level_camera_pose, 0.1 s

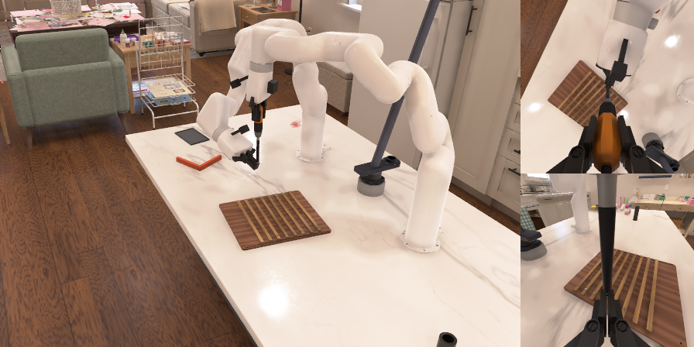R -7 848 1591, 68 36 -63, -68 0 -73, 2. L 11 650 1574, -3 100 0, 45 1 89, 27. Camera 1740, 1 49 87, 100 -2 0
R498712648568536437432500427002 L503663644497600500545501589027

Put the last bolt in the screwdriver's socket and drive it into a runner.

R498712648568536437432500427000 L503663644497600500544501590001
